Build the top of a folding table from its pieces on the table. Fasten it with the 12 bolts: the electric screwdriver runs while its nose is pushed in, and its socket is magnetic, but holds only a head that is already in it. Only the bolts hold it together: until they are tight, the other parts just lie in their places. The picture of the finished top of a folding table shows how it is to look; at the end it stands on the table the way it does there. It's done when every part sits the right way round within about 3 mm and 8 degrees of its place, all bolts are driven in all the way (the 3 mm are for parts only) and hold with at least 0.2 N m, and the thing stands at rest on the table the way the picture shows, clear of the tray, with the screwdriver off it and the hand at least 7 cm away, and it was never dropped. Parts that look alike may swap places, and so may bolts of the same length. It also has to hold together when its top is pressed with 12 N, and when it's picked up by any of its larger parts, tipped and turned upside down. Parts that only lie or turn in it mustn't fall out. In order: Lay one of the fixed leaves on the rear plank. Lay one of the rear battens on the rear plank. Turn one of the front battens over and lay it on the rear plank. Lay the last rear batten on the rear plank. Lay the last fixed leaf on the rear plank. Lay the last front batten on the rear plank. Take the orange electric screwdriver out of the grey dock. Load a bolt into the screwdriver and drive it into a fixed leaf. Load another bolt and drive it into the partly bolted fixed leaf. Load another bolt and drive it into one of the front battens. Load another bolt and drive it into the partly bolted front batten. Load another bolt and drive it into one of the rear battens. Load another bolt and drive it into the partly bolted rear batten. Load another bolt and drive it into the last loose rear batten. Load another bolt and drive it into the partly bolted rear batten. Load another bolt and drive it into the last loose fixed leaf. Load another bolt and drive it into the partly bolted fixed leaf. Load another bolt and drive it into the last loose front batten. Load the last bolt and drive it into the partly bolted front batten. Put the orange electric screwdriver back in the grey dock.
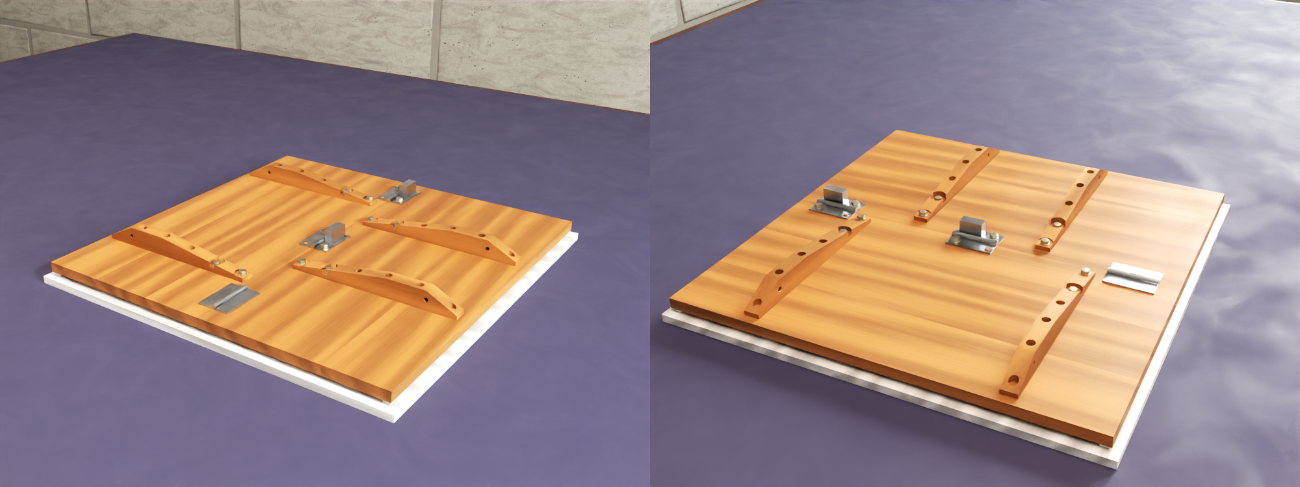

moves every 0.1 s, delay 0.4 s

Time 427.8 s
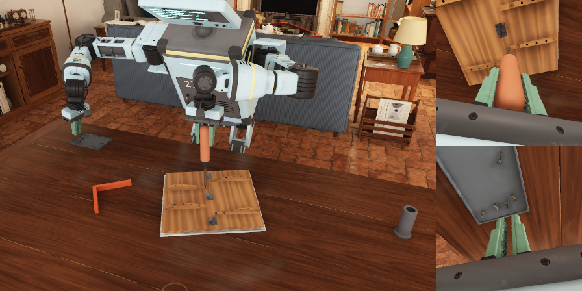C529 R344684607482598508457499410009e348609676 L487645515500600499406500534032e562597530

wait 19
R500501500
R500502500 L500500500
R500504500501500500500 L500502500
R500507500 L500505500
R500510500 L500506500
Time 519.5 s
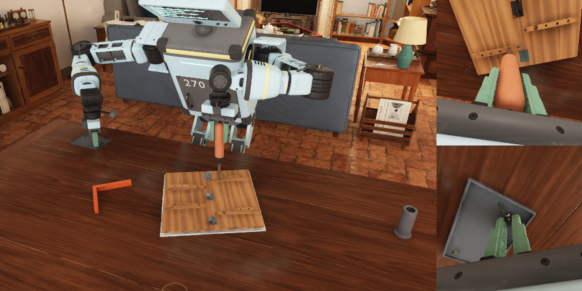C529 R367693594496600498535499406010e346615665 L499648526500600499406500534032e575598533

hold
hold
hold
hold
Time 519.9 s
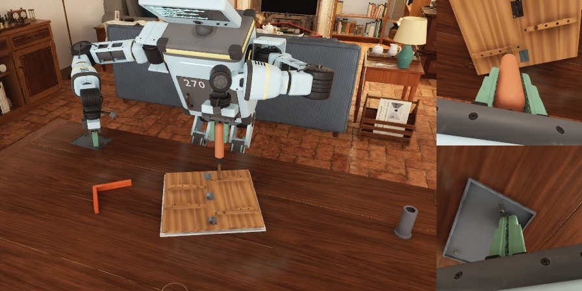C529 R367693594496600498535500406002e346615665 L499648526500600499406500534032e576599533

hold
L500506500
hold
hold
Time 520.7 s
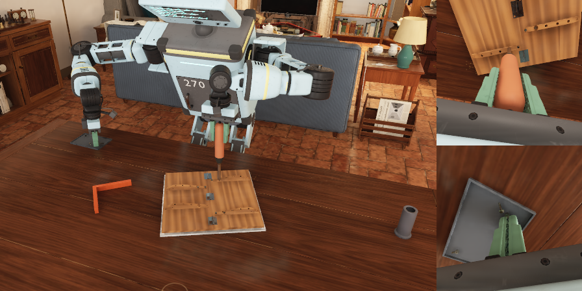C529 R367693594496600498535500406002e346615665 L499648526500600499406500534032e575599533

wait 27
R499501500 L500505500
R500499500 L500503500
R500495499 L500498500
R502490498499501499500 L500491500
R506487496499503498500 L498486500500502501500
R512487491498505495500 L492481502501505503500
R519490486496508492500 L485482504502509504500
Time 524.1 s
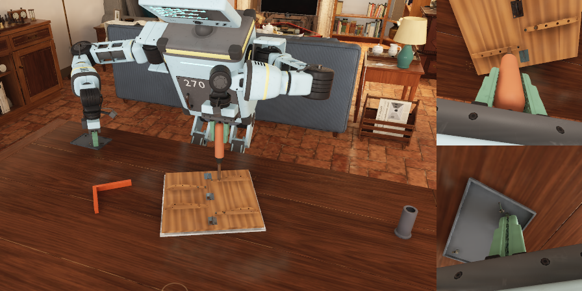C529 R367692595496600499535500406002e346615665 L499648526500600499406500534032e575599533

R526493481495512489500 L478486506503514506500
R531495478495513487500 L472488507503518508500
R532496477496514486500 L468491508502520509500e483500495
R532495477496514486500 L467492508502521510500
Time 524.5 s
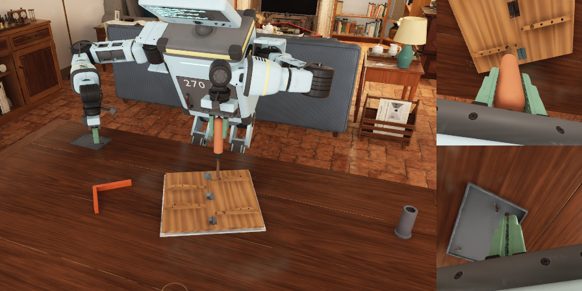C529 R370687592499600497531497405002e346614665 L497643527498600500407498537032e575597533

R533495477496514485500 L467493509501521511500
R534496477497514484500 L467493509501520511500
R533496477498513485500 L466493509500520511500
R533496476499513485500e501508483 L465494509499520512500
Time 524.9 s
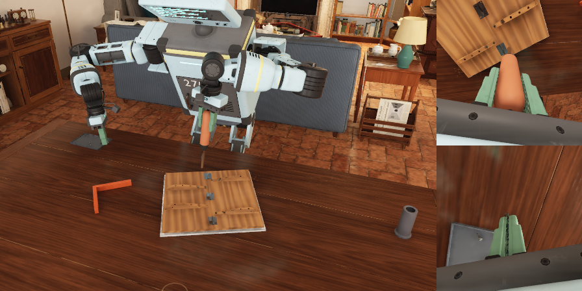C529 R383685583516598488510487401002e346616660 L485637530488599506421487559032e568596531

R534495476499513484500 L466495509499520512500e481506497
R533495477499513483500 L467495509498519512500
R533495477500512483500 L467494509497518513500
R533495478501511484500 L468498509498517512500
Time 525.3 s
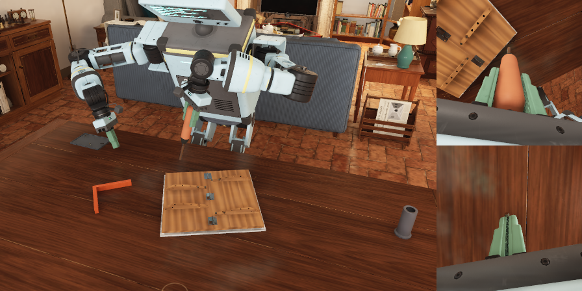C529 R399683571537590478483483403002e347621651 L469634534473595514450474583032e557600529

R530495479501510486500 L473502507498513510500
R525496483501508487500 L480506506498509507500
R517497488501505491500 L486508506499505504500
R509499493501503495500 L491509505500502502500
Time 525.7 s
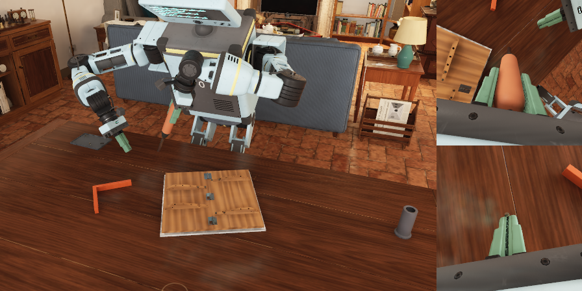C529 R414680561553579469461490408002e349626643 L454632539461590521482470594032e548604528

L495507503
R501500500 L498503501
L500501500
R500499501
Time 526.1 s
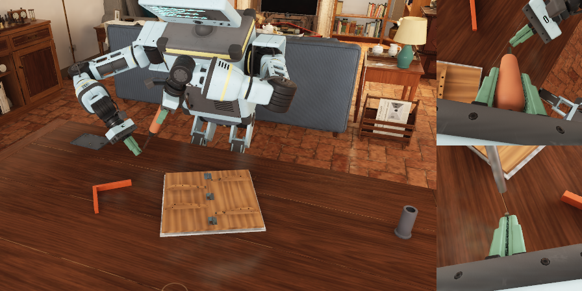C529 R424679554562570465451500413002e351631639 L445636541456587524496471596032e544607528

hold
hold
hold
hold
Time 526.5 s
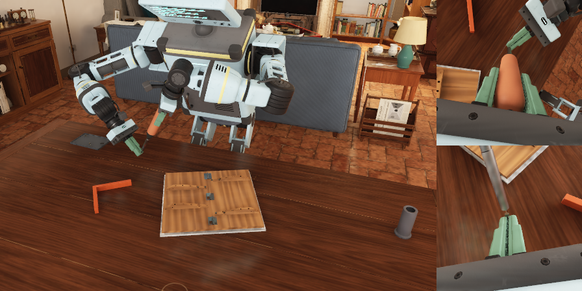C529 R424679554563569464450500413002e351631639 L445637542456586524496471596032e544608528

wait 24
L499500501
L498502502
L498503502
L498503502
L498502502
L499501501
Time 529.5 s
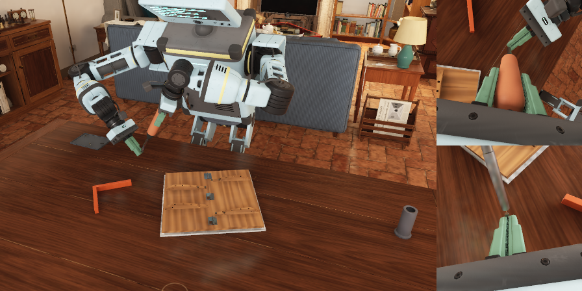C529 R424678554563569465451500413002e350631639 L444638542456586524496471596032e543608528

L499500500502495499500
L500500500506489497500
L500500500508485496500
L500500500508484496500
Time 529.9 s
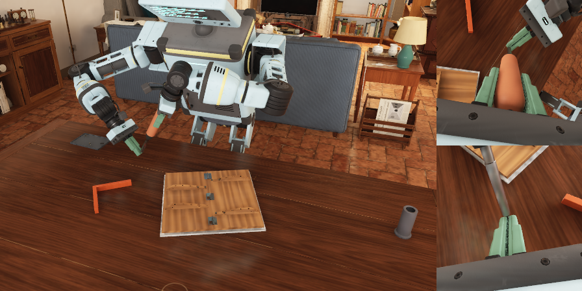C529 R424679554563570465451500413002e350631639 L443639543456586524496471596032e543609528

L500499500508484496500
L499499500508484496500
L499499501508485496500
L500499501508485496500
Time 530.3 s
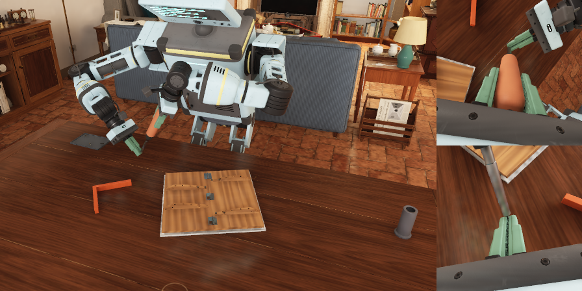C529 R424679554562570465451500413002e350631639 L443640543456587524478463590032e543609528

L500499500508484496500
L500499500508484496500
L500499500508484496500e501494500
L500499500508484496500
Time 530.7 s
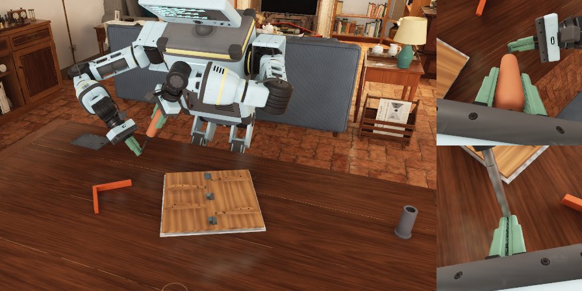C529 R424678554563569465451500413002e350631639 L443640543457587524452455575032e543608528

L500499500508485496500
L500500500508485496500
L500499500508484496500
L500499500508484496500
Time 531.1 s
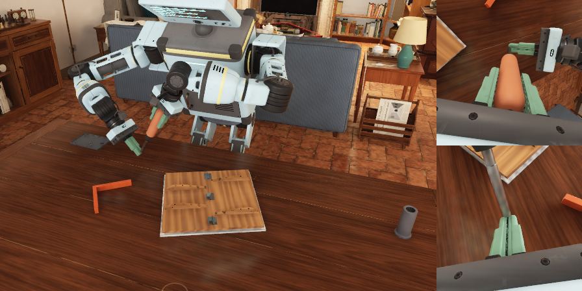C529 R424678554563569465451500413001e351630639 L443640543457587524435451558032e543606528

L500499500505489498500
hold
L500499500
L500499500500500500500
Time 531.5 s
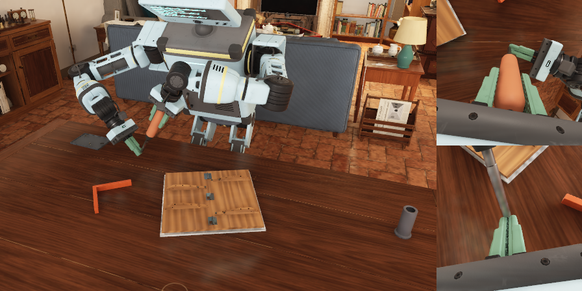C529 R424679554563570465451500413002e351630639 L443640543457587524420451534032e543605528

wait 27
R500500500500500500514
R501501500500500500508
hold
R499500500 L501498500
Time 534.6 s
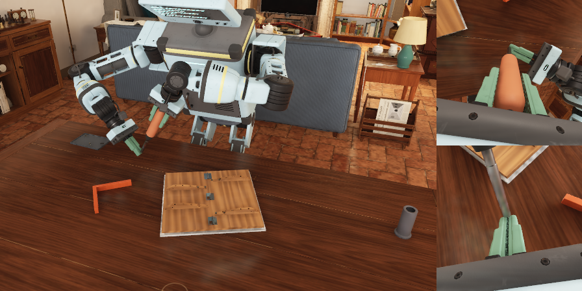C529 R424679554563570465451500413002e351630639 L443640543457587524417451528032e543605528

R498499501 L502496499
R495498503502502499500 L504493497
R491498505505506499500 L508491494500500499500
R486498508511512498500 L514491490499500498500
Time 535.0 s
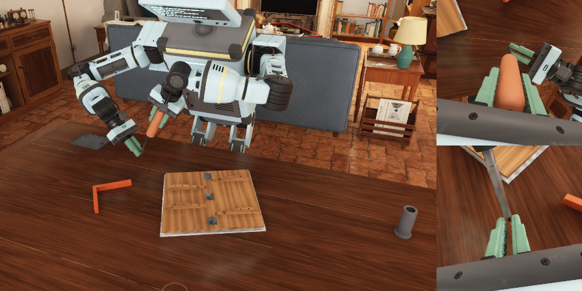C529 R424679554563570465451500413009e351631639 L443640543457587524417451528032e543605528

R483499512517518496500 L519493485497500496500
R479501514522524495500 L523494481497500494500
R477502514525529495500 L526496478496500493500
R476502515527531495500e495486511 L528498476496500493500
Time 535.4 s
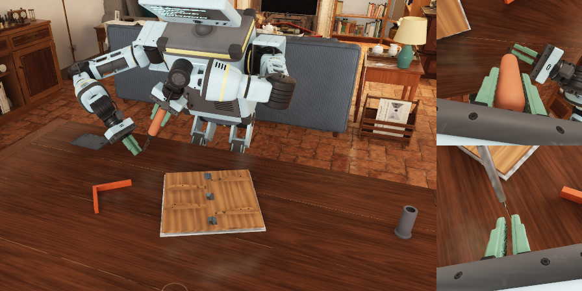C529 R420678556561571465442509419009e349629642 L447637540458588523416453528032e546603528

R477502516526533495500 L528498475496500493500
R477501515524534496500 L527497477496500493500
R476502516524534497500 L527497478496500493500
R476502516523535497500 L527498478496500493500
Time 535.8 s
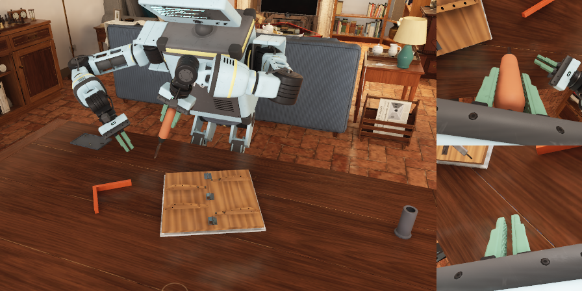C529 R411678563553579469418538458009e347623647 L458635530468593518412464530032e551600528

R476502515522536498500 L528500476496500493500e511491502
R477501515520536498500e498491511 L528501476496500493500
R476501515519536499500 L527500477495500493500
R475501515518537499500 L527499477495500493500
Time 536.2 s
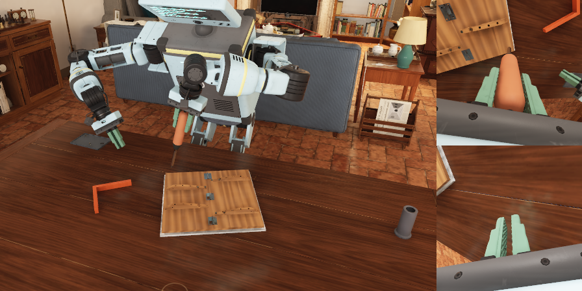C529 R402679569544586473413548512009e346620652 L468635521477596513409474532032e555598529

R476502516517538500500 L528502477496499492500
R477501516516539501500 L525503479496499493500
R476501515515539501500 L521505482496500494500
R476501515514540501500 L516508486497500495500
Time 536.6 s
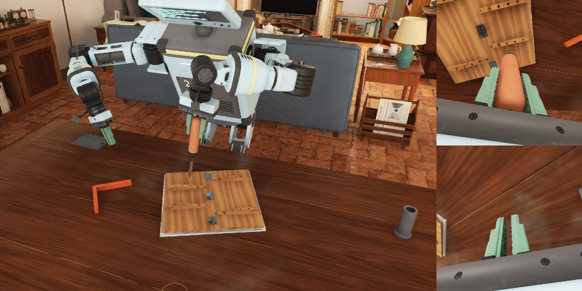C529 R390680576532592479443536574009e346616659 L482635509489599505407488534032e560594530

R476501515513540502500 L511511491499500497500
R476501516511540503500 L506510495
R476500516510541503500 L502507499
R477501515509539504500 L500504501
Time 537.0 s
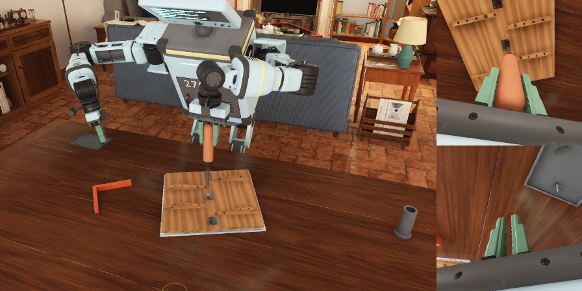C529 R380680583521597486497515599009e346614664 L491638501499600500406499534032e563594530

R478503514508536504500
R482506511505529504500
R488508508503521503500
R494509505502512501500 L500498500499500499500
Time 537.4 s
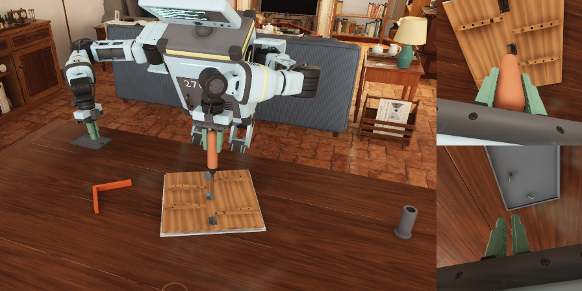C529 R370680588511599491548503588009e346612668 L493642500500600500406500534032e564596530

R498508502
R500505500500501501500 L499499500500500500500
hold
hold
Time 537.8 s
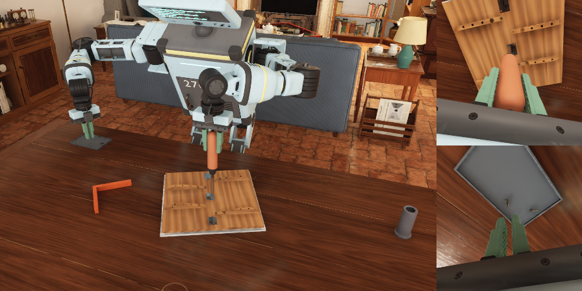C529 R363684593504600496579500561009e347612670 L493642500500600499406501533032e564596530

hold
hold
hold
hold
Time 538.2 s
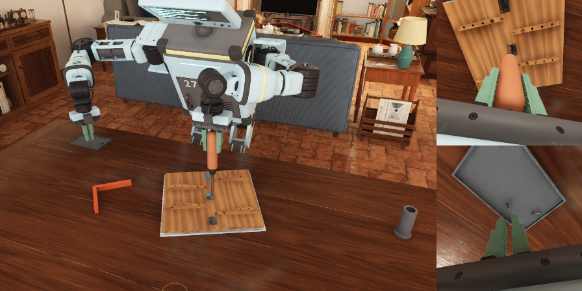C529 R363685593503600496580500560009e347612670 L493642500500600499406501533032e563596530

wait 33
L500501500
L500503500
L500505501
L500504501
L500504500
L500503500
L501502500
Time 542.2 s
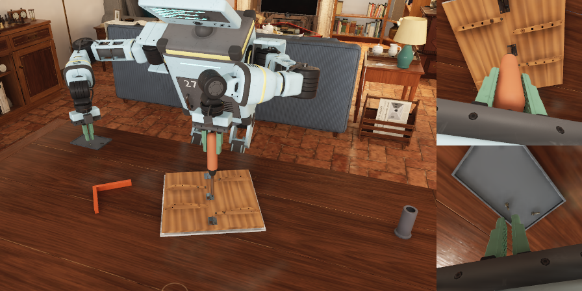C529 R363685593503600496580500560009e347612670 L493643500500600499406501533032e563597530

L500502500
hold
hold
hold
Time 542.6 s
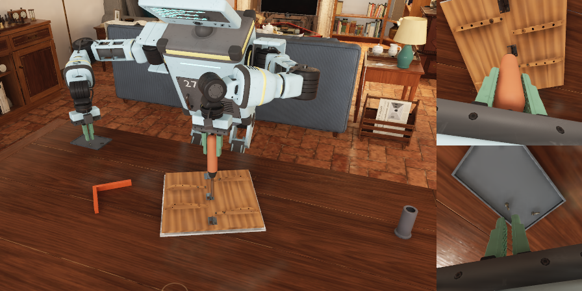C529 R363685593503600496580500560009e347612670 L493645500500600499406501533032e564598530

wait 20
R500501501 L500500500
R499503501500499500500 L501502500
R499505501500498500500 L501504500
R500508501500497500500 L500505500
R500510501501497500500 L500507500
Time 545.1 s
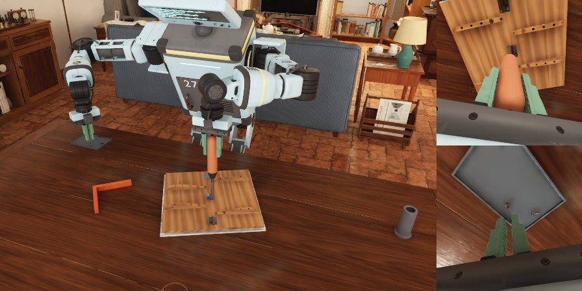C529 R363685593503600496580500560009e347612670 L493646500500600499406501533032e564598530

R499510501501498500500 L500508500
R499509500 L500507500
R500507500
R501505499 L500506500
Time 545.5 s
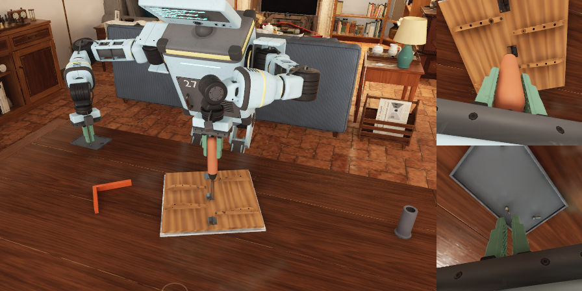C529 R363688594503600497577500563009e347613669 L493647500500600499406501533032e564599530

R500503499
hold
R499501500500500500503
R499501500500500500503
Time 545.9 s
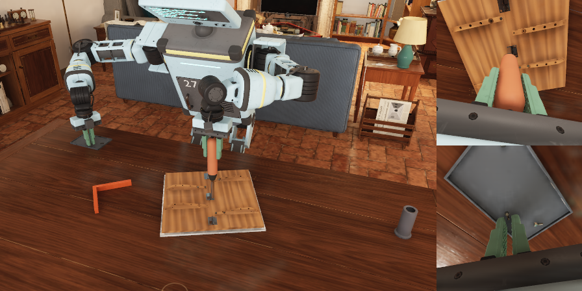C529 R363692594503600497577500564009e347614669 L493648500500600499406501533032e564599530

R499501499500500500496
hold
R500501500
R500501502
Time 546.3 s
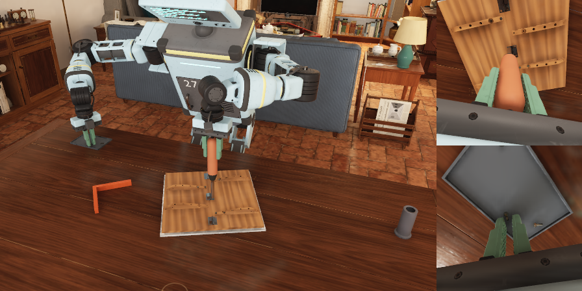C529 R363692594503600497577500564012e347614669 L493648500500600499406501533032e564599530

R500501504
R500501506
R501500505500500500505 L500505500
R501500503
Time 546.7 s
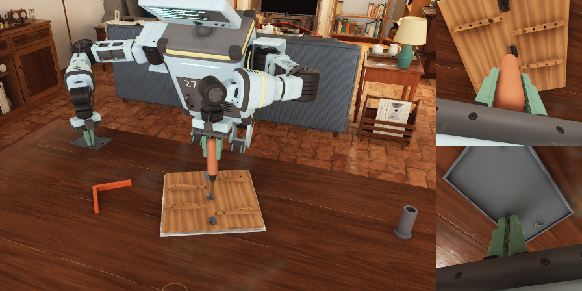C529 R363692594503600496577500564005e347614669 L493648500500600499406501533032e564599530

hold
R500500499
R501500498
R501501498 L500506500
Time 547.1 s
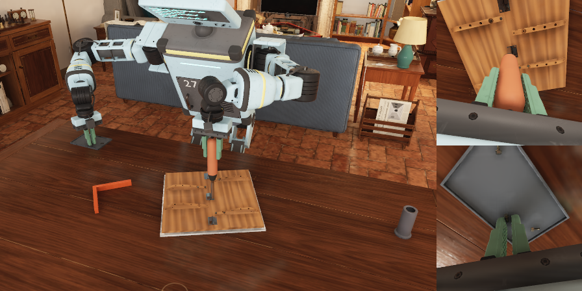C529 R363692596503600497577500564009e347613671 L493648500500600499406501533032e564599530

R501502498
hold
R500502500
hold
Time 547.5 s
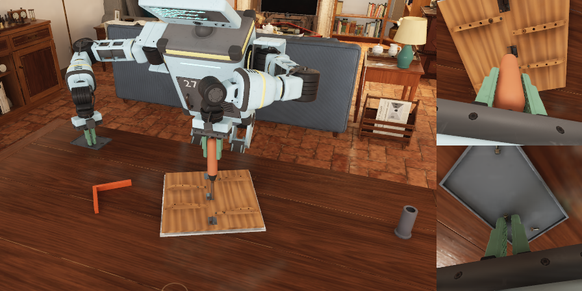C529 R363692596503600497577500564009e347613670 L493648500501600499406501533032e564599530

hold
R500502500500500500491
hold
hold
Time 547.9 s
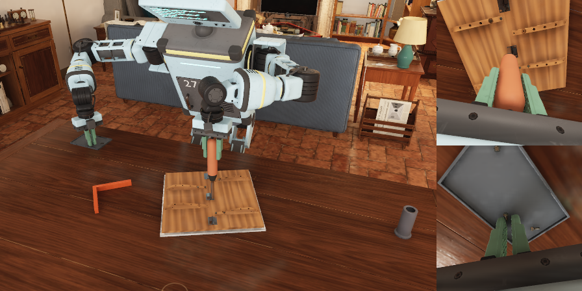C529 R364693596503600496577500564009e347613670 L493648500500600499406501533032e564599530

hold
hold
L500505500
hold
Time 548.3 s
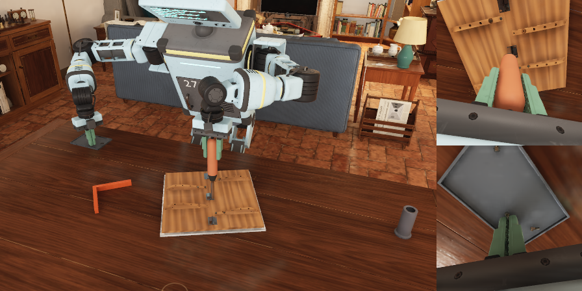C529 R364693596503600496577500564002e347613670 L493648500500600499406501533032e564599530

hold
L500506499
hold
L500505500
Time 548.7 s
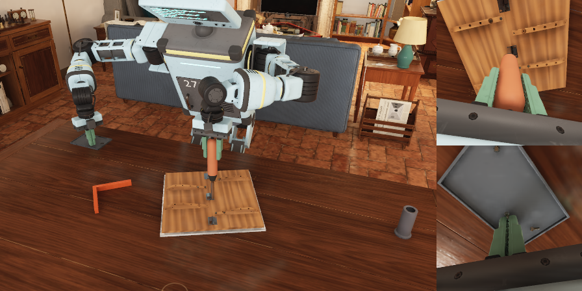C529 R364693596503600496577500564002e347613670 L493649500500600499406501533032e564599530

hold
hold
hold
hold
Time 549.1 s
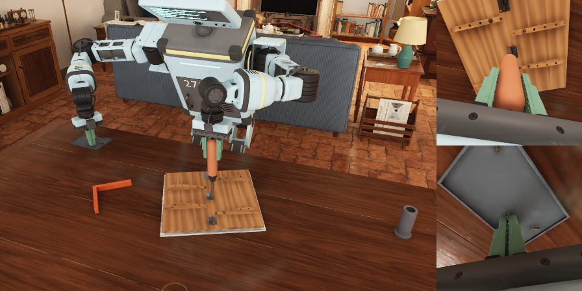C529 R364693596503600496577500564002e347613670 L493649500500600499406501533032e564599530

L500506500
hold
hold
hold
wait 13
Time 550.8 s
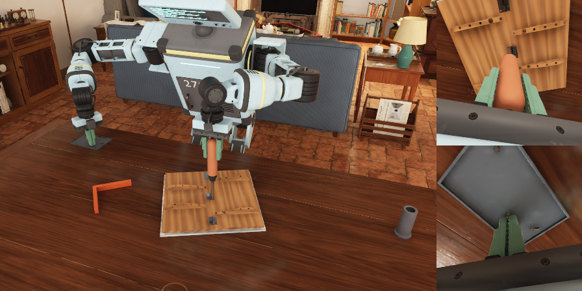C529 R364693596503600496577500564002e347613670 L493649500500600499406501533032e564599530

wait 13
R500501500
R500498500 L500503500
R501494499500499500500 L500499500
R503489497499495499500 L500493500
R508487495499489498500 L499489501
R515487493497480497500 L496482503501503501500
R521489491495472496500e499497495 L492481507501506502500
R525492488493465496500 L486485513502510504500
R527495486491461496500 L481489516502513506500
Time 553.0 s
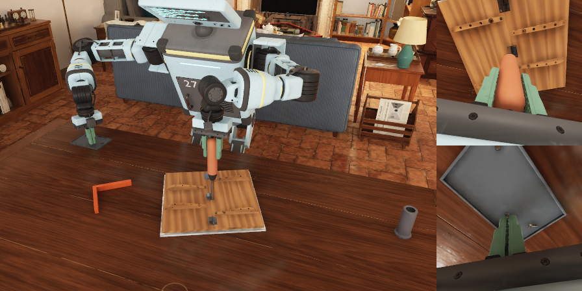C529 R364690595504600496575500567002e347613671 L493648500501600499406501533032e564599530

R529497486490460496500 L478492519503515507500
R527495486488460497500 L477492521503516508500
R527495486487459497500 L476492522502517508500
R526496487486459498500 L476493521501517508500
